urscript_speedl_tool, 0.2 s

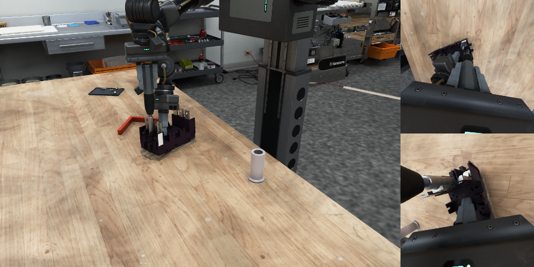R -125 479 979, -3 92 -38, -64 28 72, 0. L -155 304 941, -1 100 -1, -96 -1 -28, 29. Base. Camera 540, 0 44 90, 100 1 0

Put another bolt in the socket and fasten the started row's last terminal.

speedl(in_tool([0.000, 0.000, 0.000, 0.00, 0.00, 0.00]), a=5) # right
rq_move(255) # right
speedl(in_tool([0.002, 0.005, -0.045, 0.00, 0.00, 0.00]), a=5) # left
rq_move(255) # left
set_base([0.000, 0.000, 0.00])
